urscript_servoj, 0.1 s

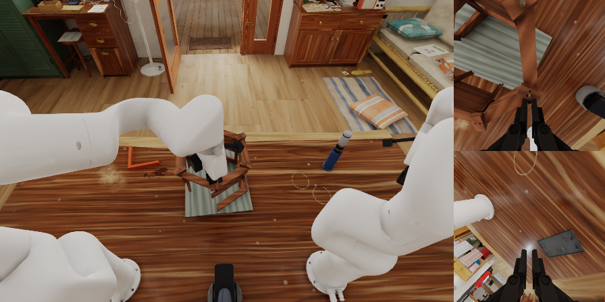R joints -32 -1 -13 121 -7 85 -84, 283 -592 204, -38 22 -90, 58 -70 -42, 8. L joints 48 -17 4 134 1 63 -9, 292 29 231, 0 0 -100, -87 -50 0, 6. Camera -83 -3 804, 64 -2 -77, -4 -100 0
servoj([-0.5503, -0.0251, -0.2334, 2.1188, -0.1204, 1.4889, -1.4690]) # right
rq_move(232) # right
servoj([0.8462, -0.2980, 0.0614, 2.3371, 0.0229, 1.1023, -0.1538]) # left
rq_move(238) # left

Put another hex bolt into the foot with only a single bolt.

servoj([-0.5872, -0.0311, -0.2809, 2.1930, -0.1141, 1.3220, -1.6775]) # right
rq_move(229) # right
rq_move(255) # left
